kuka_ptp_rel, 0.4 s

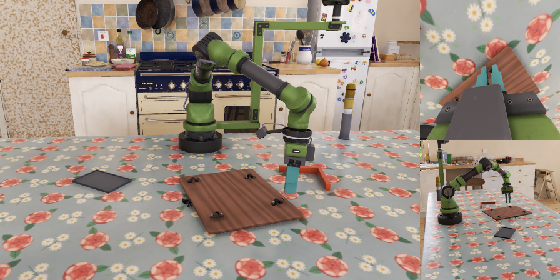R joints 3 54 46 77 -67 76 -44, 491 197 53, 8 -6 -100, 95 -30 9, 12. Camera 1259 -83 433, -95 9 -31, 9 100 1

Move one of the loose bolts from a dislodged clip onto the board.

PTP_REL {A1 -3.31, A2 -4.16, A3 -5.29, A4 4.90, A5 -0.39, A6 -5.06, A7 41.62}
